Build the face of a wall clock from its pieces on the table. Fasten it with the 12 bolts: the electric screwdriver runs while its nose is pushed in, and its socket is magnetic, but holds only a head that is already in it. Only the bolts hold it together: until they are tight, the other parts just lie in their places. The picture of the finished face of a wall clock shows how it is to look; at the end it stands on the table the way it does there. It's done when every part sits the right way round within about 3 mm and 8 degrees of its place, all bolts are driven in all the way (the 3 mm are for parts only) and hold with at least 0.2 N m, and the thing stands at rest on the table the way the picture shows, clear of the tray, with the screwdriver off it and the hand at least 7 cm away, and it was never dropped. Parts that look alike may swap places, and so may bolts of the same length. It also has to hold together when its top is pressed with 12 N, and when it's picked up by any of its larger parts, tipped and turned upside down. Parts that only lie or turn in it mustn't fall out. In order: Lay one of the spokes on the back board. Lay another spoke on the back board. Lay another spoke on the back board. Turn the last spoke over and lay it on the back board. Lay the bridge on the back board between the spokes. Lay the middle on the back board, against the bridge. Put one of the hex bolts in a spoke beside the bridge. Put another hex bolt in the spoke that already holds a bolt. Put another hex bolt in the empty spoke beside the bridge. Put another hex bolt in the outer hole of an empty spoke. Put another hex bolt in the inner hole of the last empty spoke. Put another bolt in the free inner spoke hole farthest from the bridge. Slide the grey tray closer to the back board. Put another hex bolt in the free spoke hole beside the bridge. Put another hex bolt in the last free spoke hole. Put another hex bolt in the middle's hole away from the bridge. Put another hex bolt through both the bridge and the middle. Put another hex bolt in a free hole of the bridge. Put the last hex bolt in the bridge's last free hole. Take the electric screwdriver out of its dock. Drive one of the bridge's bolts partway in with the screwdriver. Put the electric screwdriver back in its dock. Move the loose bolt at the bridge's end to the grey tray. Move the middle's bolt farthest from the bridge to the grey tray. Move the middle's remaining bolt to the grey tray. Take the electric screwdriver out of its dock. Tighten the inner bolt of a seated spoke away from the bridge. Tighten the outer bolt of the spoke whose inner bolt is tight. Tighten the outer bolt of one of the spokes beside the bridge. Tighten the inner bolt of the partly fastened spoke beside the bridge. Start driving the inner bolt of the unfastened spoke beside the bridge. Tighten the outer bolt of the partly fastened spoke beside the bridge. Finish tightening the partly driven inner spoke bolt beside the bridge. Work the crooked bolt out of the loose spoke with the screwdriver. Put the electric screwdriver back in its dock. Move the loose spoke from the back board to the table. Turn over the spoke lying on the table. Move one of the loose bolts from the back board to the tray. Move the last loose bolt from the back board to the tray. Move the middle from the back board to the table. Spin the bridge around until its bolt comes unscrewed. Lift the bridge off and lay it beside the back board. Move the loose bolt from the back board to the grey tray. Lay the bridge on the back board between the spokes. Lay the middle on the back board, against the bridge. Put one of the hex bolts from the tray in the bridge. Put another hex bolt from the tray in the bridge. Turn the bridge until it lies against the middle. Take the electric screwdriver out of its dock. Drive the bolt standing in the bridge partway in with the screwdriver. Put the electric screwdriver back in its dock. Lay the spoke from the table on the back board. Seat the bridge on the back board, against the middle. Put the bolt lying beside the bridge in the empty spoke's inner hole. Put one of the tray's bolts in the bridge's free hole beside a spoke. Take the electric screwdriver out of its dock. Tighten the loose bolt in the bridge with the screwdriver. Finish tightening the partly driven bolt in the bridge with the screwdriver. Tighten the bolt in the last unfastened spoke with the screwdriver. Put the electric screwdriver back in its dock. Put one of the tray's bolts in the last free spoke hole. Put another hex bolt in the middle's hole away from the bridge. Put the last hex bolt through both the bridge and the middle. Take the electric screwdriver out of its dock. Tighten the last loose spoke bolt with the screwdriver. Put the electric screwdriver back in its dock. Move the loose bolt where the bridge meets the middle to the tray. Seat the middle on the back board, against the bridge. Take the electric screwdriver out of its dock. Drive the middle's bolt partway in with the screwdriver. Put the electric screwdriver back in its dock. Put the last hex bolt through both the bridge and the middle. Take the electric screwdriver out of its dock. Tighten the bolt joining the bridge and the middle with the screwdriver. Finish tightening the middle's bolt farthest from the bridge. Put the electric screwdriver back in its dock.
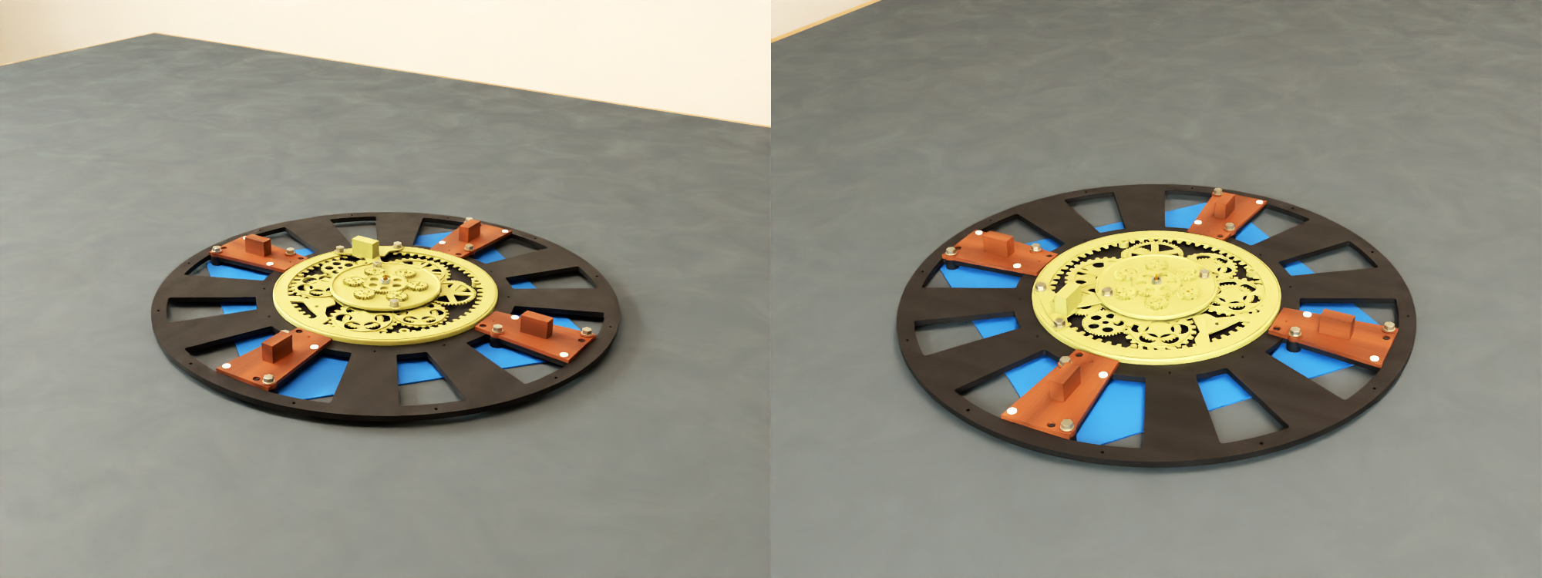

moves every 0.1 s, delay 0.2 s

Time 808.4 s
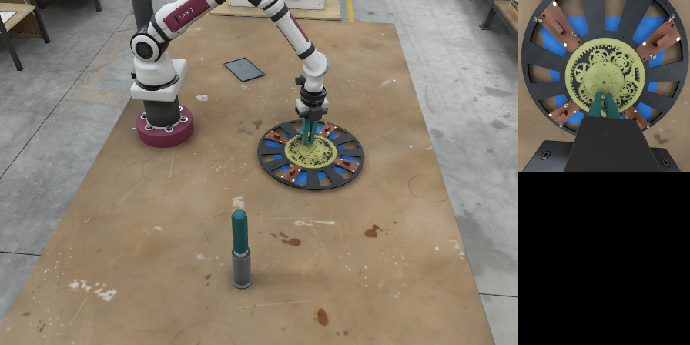C543 R538693488500600498403499475008

hold
hold
hold
hold
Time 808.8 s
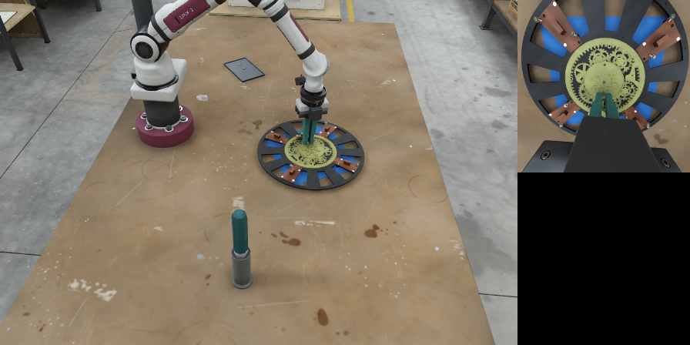C543 R538693488500600498403499475006

hold
hold
hold
hold
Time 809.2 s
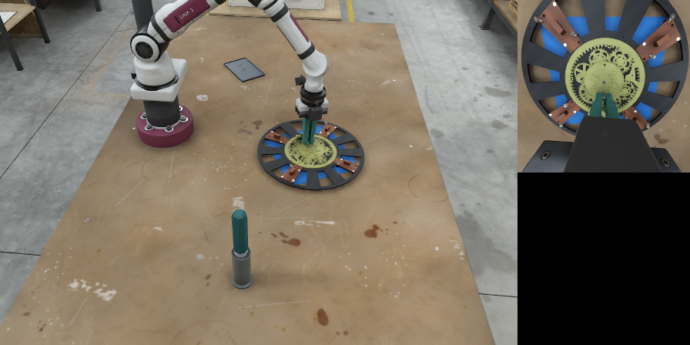C543 R538693488500600498403499475006

hold
hold
hold
hold
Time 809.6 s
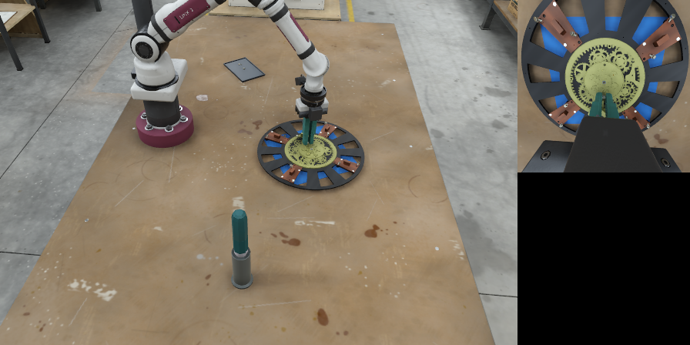C543 R538693488500600498403499475006

R500500500499500500500
R500500500498500500500
R500499500497500499500
R500499500497500499500
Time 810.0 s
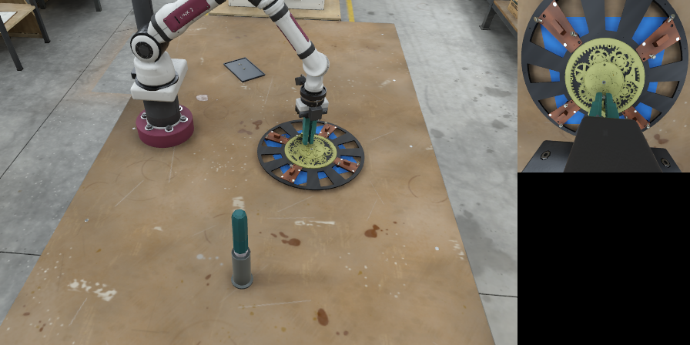C543 R538693488500600498403499475006

R500499500497500500500
R500500501497500500500
R500500501497500500500
R500500500497500500500
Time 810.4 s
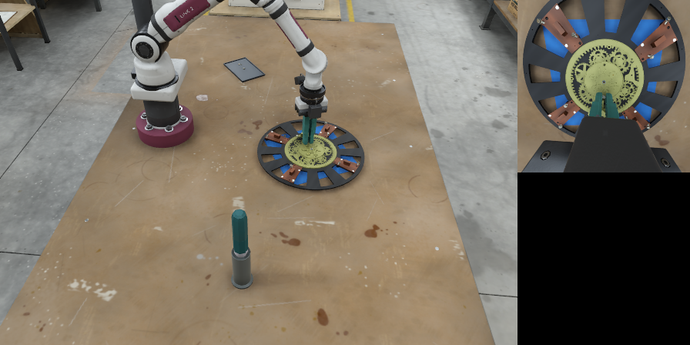C543 R538693488500600493403499475006

R500499499
R500498500
R500498500
R500498500
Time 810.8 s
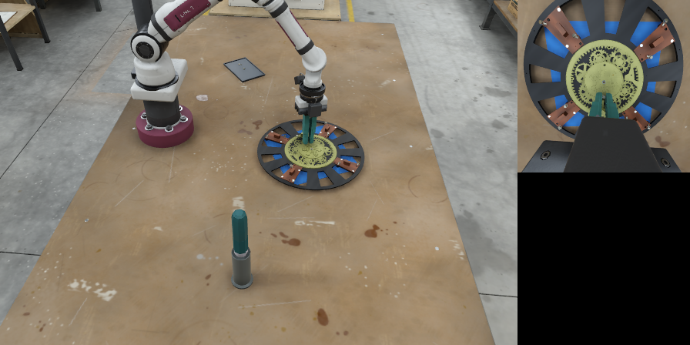C543 R538692488501599490403498475006

hold
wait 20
R500499500
R500498499500500499500
R500497499
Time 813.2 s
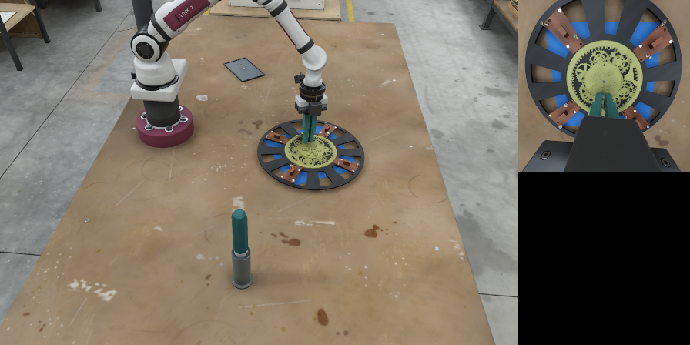C543 R538692488501599490403498475006

R500496499
hold
R500498500
hold
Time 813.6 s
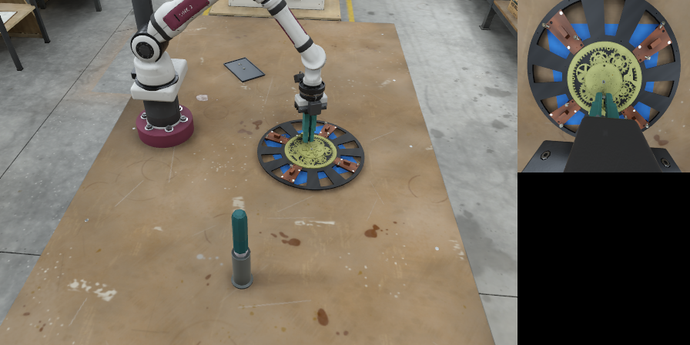C543 R538691488501599490403499475006

hold
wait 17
R500495500
R499490501
R497485507502499502500
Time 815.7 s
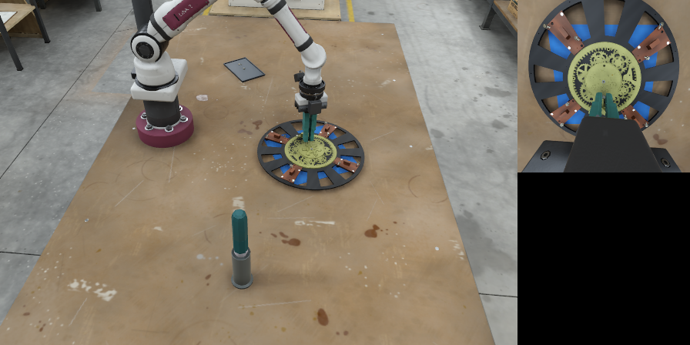C543 R538690488501599490403499475006

R493483516505498504500
R487488531508496506500
R481497545512495509500
R477502554514494510500
